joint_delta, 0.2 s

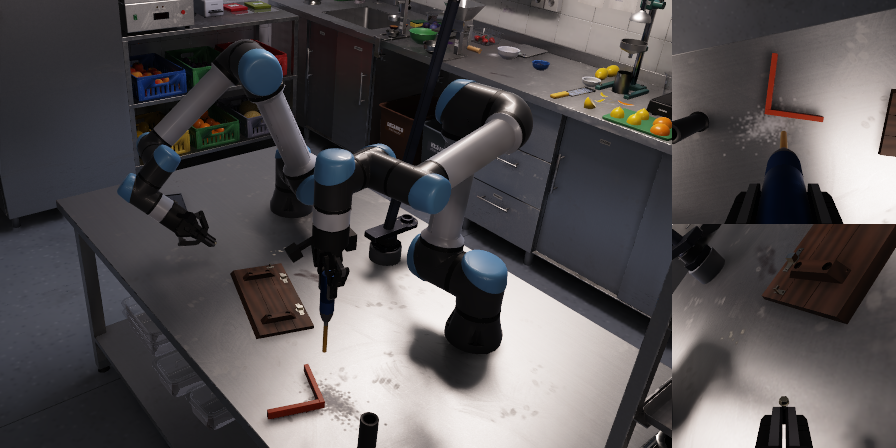R joints -14 24 109 83 72 58, 450 -301 819, -63 47 -61, 77 34 -54, 2. L joints -10 -6 101 95 90 -21, 520 362 1072, 0 0 -100, -20 -98 0, 32. Camera 1267 1269 1892, -56 -67 -50, -79 62 5

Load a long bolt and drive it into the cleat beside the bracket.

R541544462449431396498 L563500501501495533490
